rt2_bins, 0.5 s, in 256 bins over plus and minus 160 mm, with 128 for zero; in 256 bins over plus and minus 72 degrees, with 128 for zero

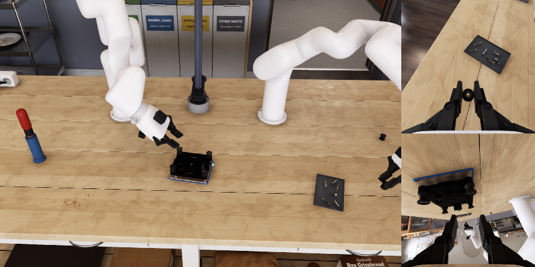R 368 -70 118, 1 71 -71, -96 20 19, 40. L 534 637 103, 18 -68 -71, -95 -31 6, 20. Camera 1351 71 936, -78 -4 -63, -4 100 -1

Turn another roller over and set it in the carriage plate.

0 156 119 141 109 183 63 140 123 40 142 126 161 158 227
